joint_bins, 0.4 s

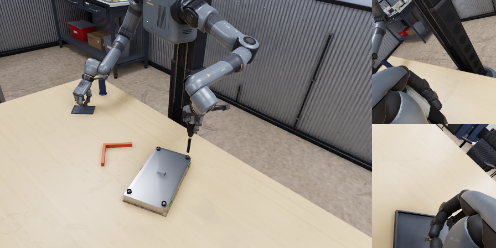R joints 3 32 -43 96 10 -40 26, 494 -134 23, 2 2 -100, 91 41 3, 0, tips 17 40 107, 24 52 109, 6 44 68, -13 41 61. L joints -22 72 14 93 108 -102 -115, 292 528 207, -3 -2 -100, 34 94 -3, 22, tips 17 -29 123, 25 -66 124, 6 -71 124, -14 -43 57. Torso joints 774. Base. Camera 923 1168 848, -55 -60 -57, -77 63 9

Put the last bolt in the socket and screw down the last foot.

127 130 129 134 130 124 128 0 128 128 128 128 128 128 128 128 128 128 128 128 128 128 128 128 128 128 128 19 128 128 128 128 128 128 128 128 128 128 128 128 128 128 128 128
